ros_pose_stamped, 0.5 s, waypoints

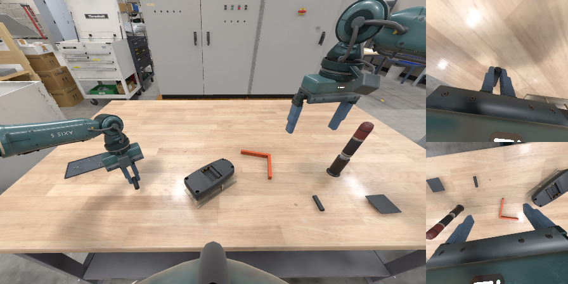R 448 -251 1046, 0 0 -100, -13 99 0, 108. L 469 284 809, -18 -12 -98, 55 -83 0, 14. Base. Head 0 39. Camera 115 0 1262, 78 0 -63, 0 -100 0
right_pose: {position: {x: 0.4481, y: -0.2512, z: 1.0458}, orientation: {x: 0.063, y: -0.998, z: 0.001, w: 0.000}}
right_gripper: {position: 0.1083}
left_pose: {position: {x: 0.4691, y: 0.2836, z: 0.8087}, orientation: {x: 0.952, y: 0.287, z: -0.104, w: 0.032}}
left_gripper: {position: 0.0138}
base: {forward: 0.0000, left: 0.0000, turn_left: 0.000}
head: {pan: 0.000, tilt: 0.679}

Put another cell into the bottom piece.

right_pose: {position: {x: 0.4480, y: -0.2511, z: 1.0458}, orientation: {x: 0.063, y: -0.998, z: 0.001, w: 0.000}}
left_pose: {position: {x: 0.4702, y: 0.2185, z: 0.8792}, orientation: {x: 0.952, y: 0.303, z: -0.046, w: 0.013}}
left_gripper: {position: 0.0000}
base: {forward: 0.0000, left: -0.0001, turn_left: 0.000}
